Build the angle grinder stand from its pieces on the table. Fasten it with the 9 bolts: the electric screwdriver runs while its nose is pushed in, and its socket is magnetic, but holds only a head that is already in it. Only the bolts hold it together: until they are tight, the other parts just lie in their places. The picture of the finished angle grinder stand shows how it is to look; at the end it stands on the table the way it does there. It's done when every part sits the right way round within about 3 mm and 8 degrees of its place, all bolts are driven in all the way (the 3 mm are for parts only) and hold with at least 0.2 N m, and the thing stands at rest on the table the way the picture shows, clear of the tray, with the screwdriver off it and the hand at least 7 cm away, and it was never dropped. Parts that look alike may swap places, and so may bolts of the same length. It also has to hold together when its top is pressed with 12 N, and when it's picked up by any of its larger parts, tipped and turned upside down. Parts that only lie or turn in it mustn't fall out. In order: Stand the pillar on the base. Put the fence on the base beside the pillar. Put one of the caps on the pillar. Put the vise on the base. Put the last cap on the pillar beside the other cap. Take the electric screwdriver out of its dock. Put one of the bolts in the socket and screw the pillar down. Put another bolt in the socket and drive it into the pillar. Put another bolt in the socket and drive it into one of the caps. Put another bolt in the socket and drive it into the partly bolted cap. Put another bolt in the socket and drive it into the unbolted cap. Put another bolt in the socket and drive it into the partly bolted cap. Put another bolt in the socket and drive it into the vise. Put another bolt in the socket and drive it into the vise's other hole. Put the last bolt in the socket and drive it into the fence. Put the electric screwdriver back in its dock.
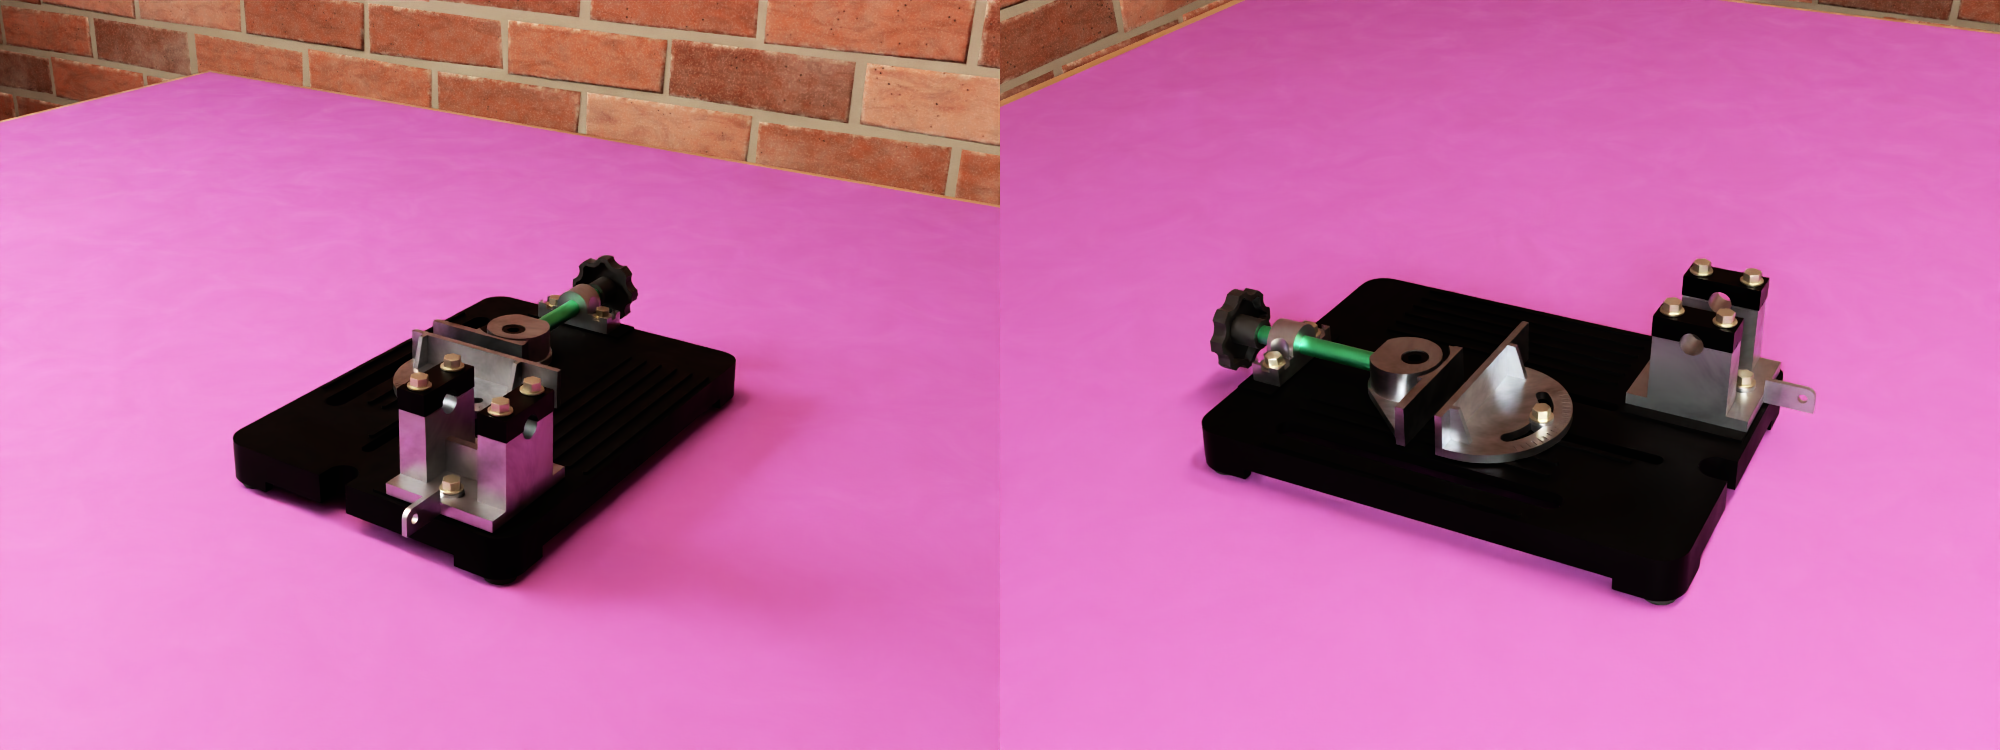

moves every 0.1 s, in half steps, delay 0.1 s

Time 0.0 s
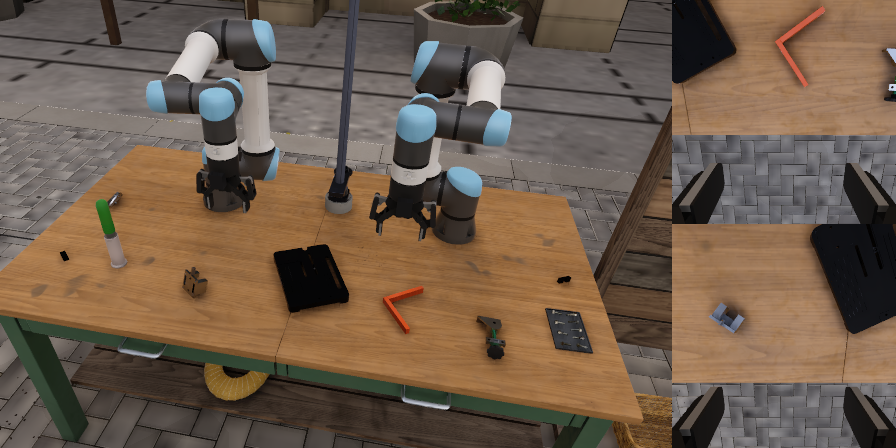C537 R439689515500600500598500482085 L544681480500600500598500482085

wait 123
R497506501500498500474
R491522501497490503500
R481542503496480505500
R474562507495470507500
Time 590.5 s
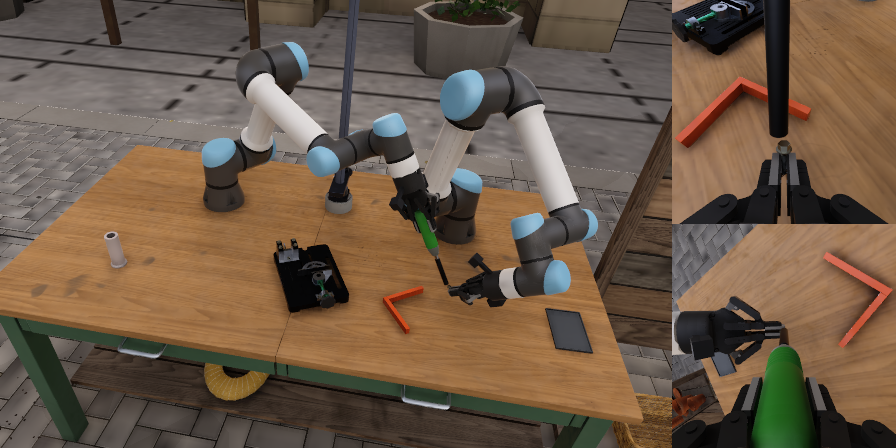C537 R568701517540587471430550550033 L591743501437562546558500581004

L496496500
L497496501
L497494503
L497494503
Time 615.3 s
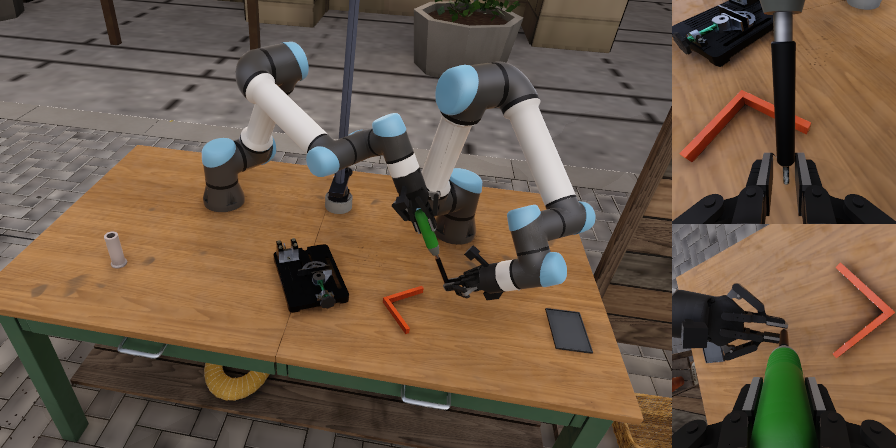C537 R568701517541586470419549532032 L588739503437562546558500581017

R490478509500500500500 L512490492
R482468512502500501500 L515486489
R465462518505502504500 L520478487
R445464525508504507500 L526470484
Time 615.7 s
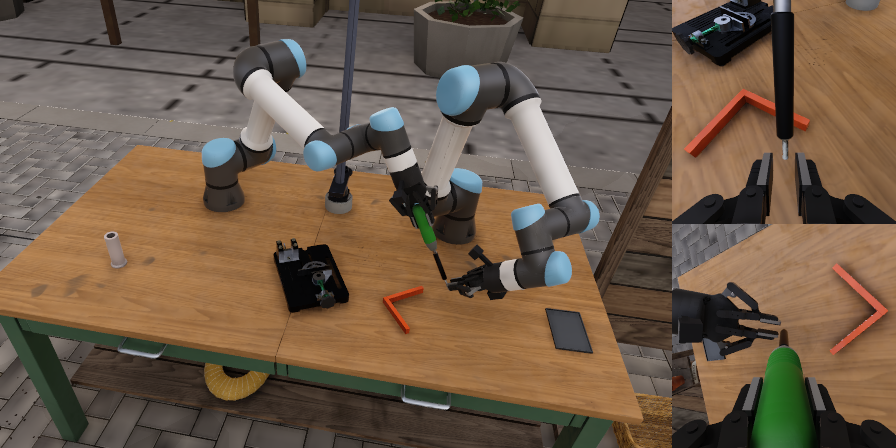C537 R564696520540587471419548533032 L591736501437562545558500581017

R424470528511506511500 L524460484
R408482530514508514500 L519452486
R404492530514508514500 L512456492
R402498534513506516500 L509466495
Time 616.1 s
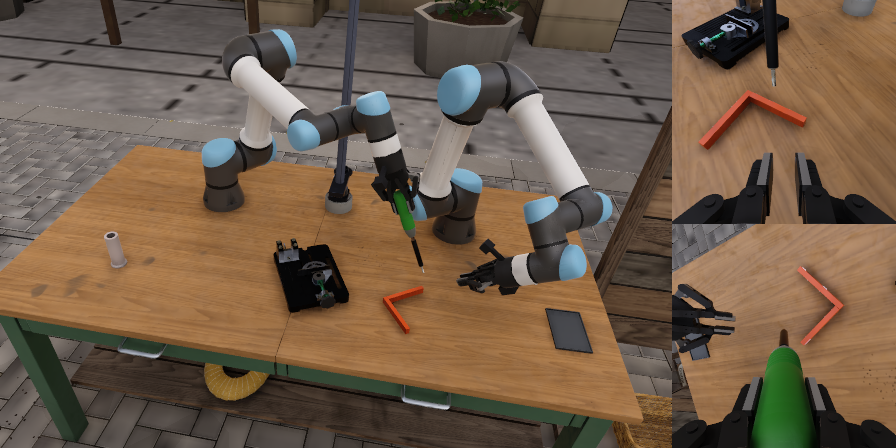C537 R547691526532592477417539541032 L595727498437563545558500581017

R400502533515506517500 L503480497
R401504531515508517500
R399504531515508517500
R399504531514508519500
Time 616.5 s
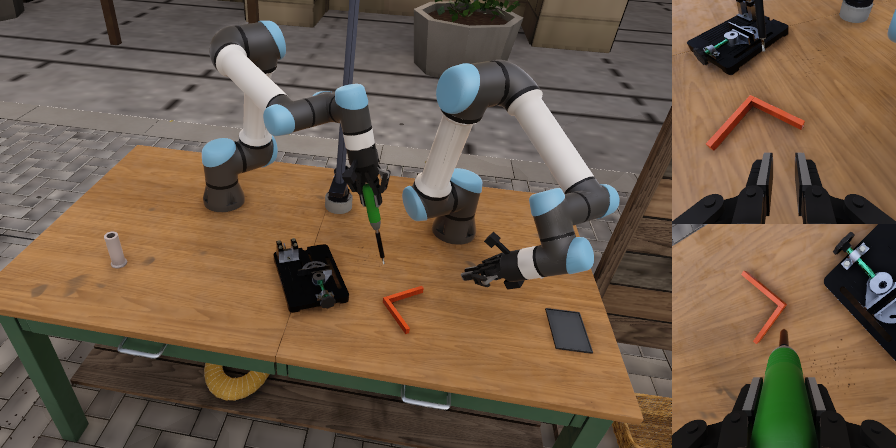C537 R526692533521597485416525548032 L596724497437563545558500581017

R403508528512508518500
R403514526513508516500
R410520524513508516500
R418528523511508515500
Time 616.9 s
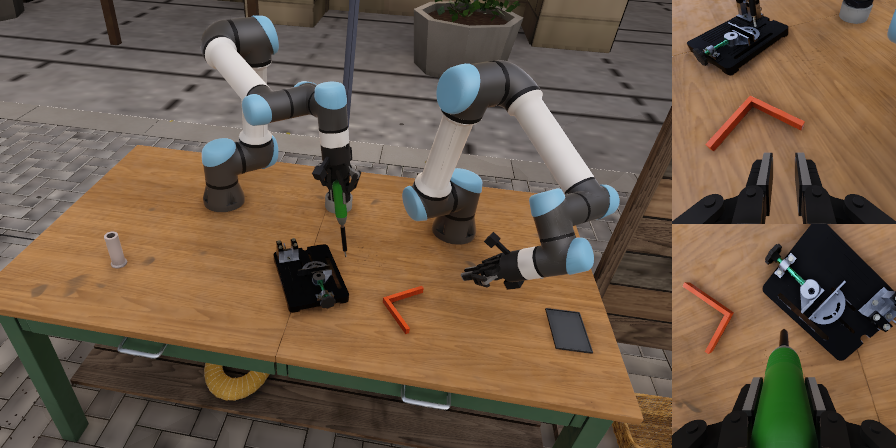C537 R505694539509599494417511555032 L596724497436562546558500581017

R437534518507506514500
R459538511506504511500
R478532506
R490524503
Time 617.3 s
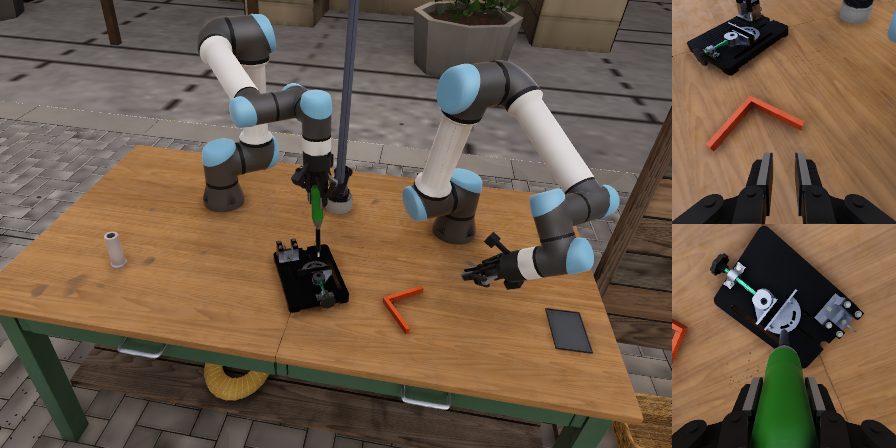C537 R494701543501600499419502558032 L596724497436562546558500581017

R497514501
R500514500
R500508500
R500502500
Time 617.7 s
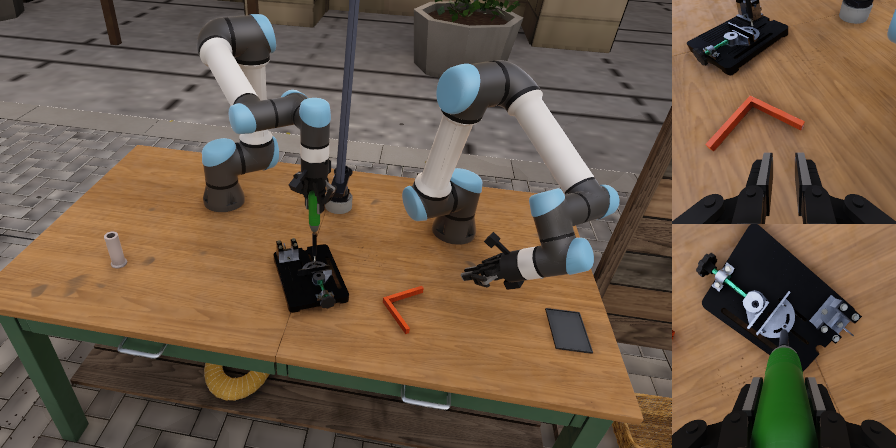C537 R493706543500600500419500558032 L596724497437562546558500581017

hold
hold
R500498500502500501500
hold
hold
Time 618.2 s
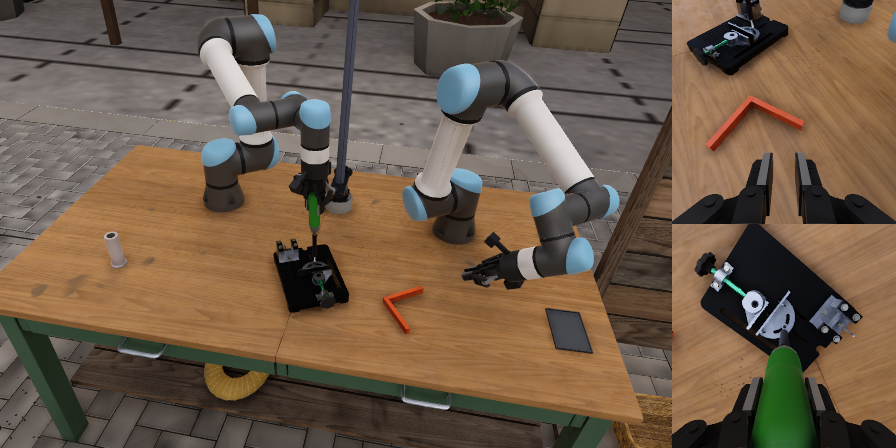C537 R493706543500600500419500558032 L596724497437562546558500581017

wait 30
R498498499
R494502498
R495504496
R499506497
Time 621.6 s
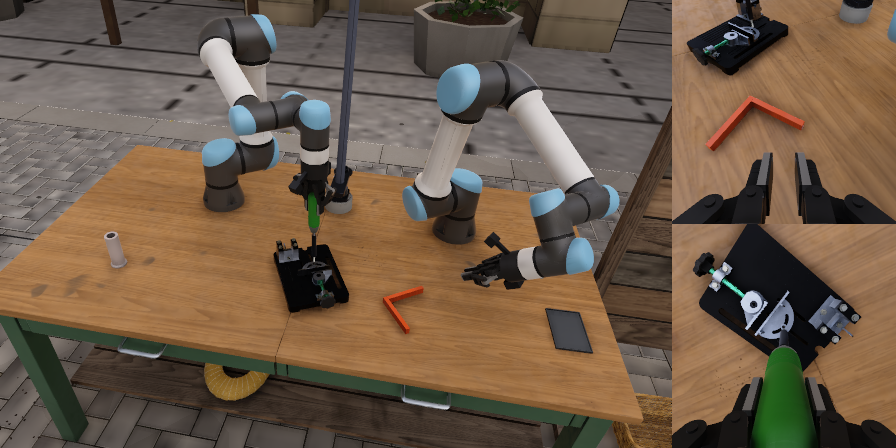C537 R492706543500600500419500558032 L596724497437562546558500581017

R500506500
R499506502
R499506502
R500498500
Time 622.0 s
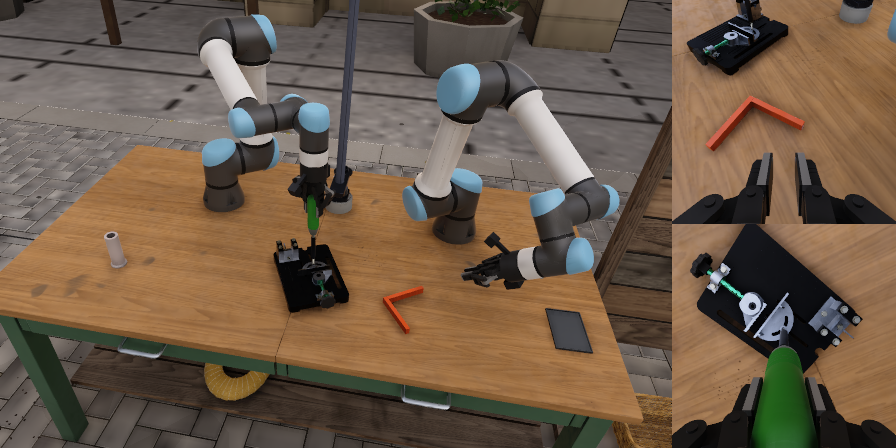C537 R492708543500600500419500558032 L596724497437562546558500581017

hold
hold
hold
hold
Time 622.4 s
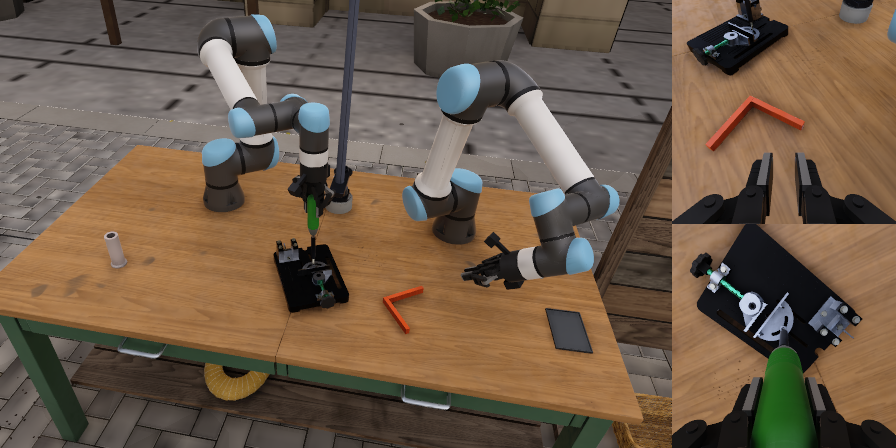C537 R492708543500600500419500558032 L596724497437562546558500581017

hold
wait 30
R499496502
R499494502
hold
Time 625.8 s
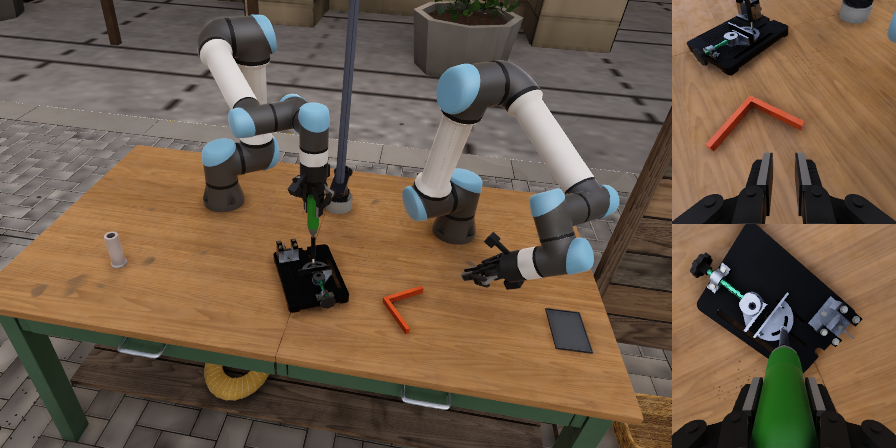C537 R492708543500600500419500558032 L596724497437562546558500581017

hold
hold
hold
hold
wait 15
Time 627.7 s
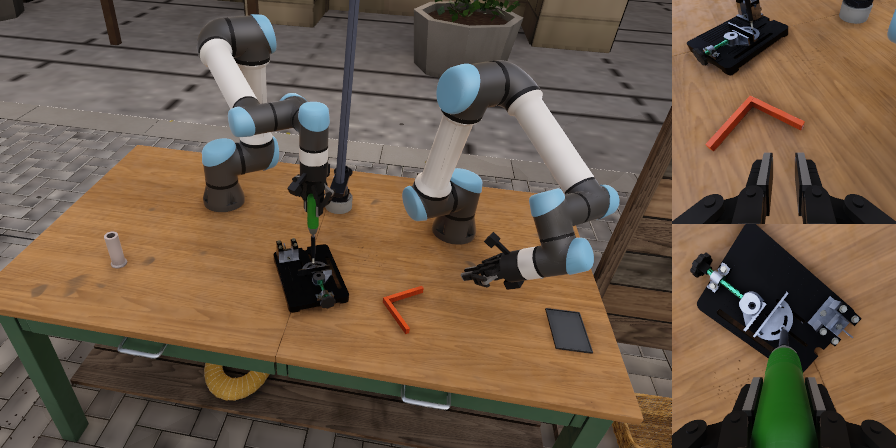C537 R492707543500600500419500558032 L596724497437562546558500581017

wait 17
R501498496
hold
R501502496
R501504498
R500506500
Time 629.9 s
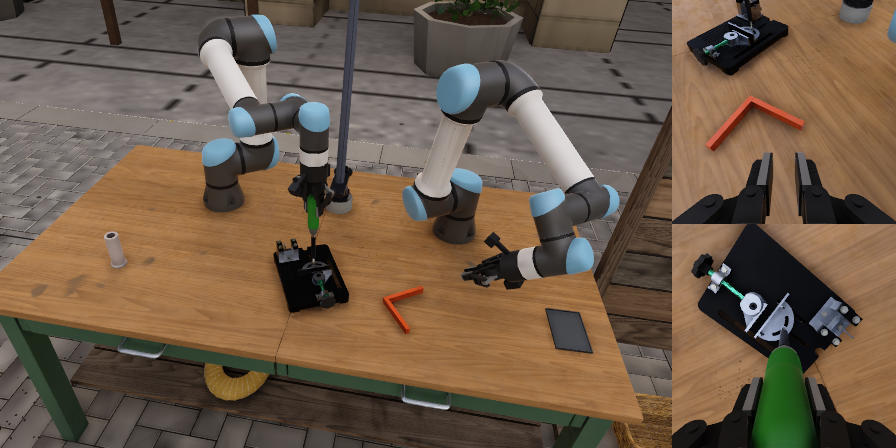C537 R493708542500600500419500558032 L596724497437562546558500581017

R499506502
R499506502
R499508502
R499508502
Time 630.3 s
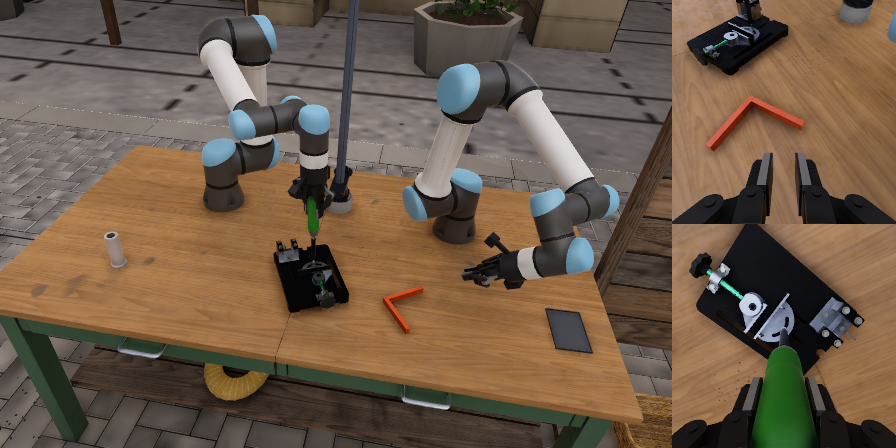C537 R492709543500600500419500558032 L596724497437562546558500581017

R500506500
R501504498
R500506500
R500506500
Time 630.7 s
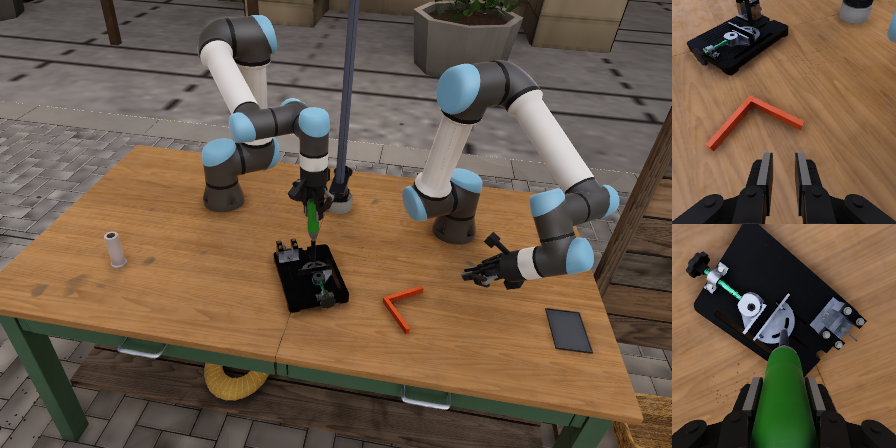C537 R492711543500600500419500558032 L596724497437562546558500581017

R500504500
R500498500
hold
hold
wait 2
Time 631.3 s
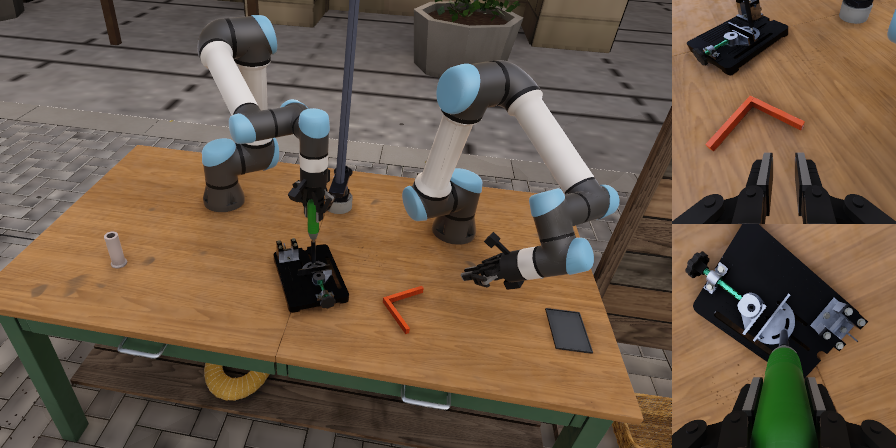C537 R492712542500600500419500558032 L596724497437562546558500581017

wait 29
R500502500
R500506500
R500510500
hold
hold
hold
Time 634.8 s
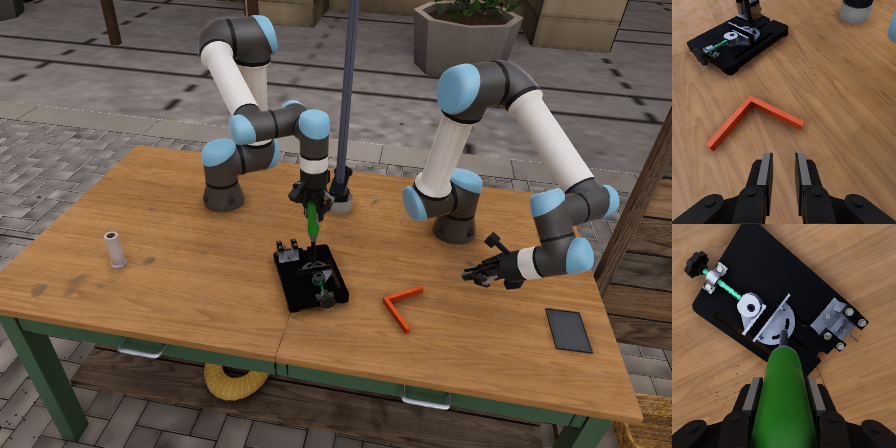C537 R492712542500600500419500558032 L596724497437562546558500581017

hold
hold
hold
R499506502
